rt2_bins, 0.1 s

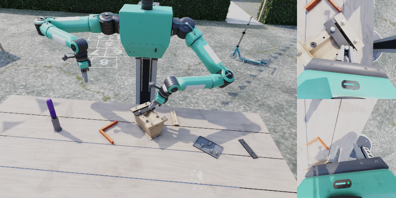R 361 -344 1013, 0 0 -100, -87 -50 0, 46. L 438 71 894, -8 -51 -85, -99 12 3, 14. Base. Camera 1412 95 1659, -81 -4 -59, -7 100 4

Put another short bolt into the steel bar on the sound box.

0 128 128 128 128 128 128 148 128 128 128 128 128 128 189 128 128 128
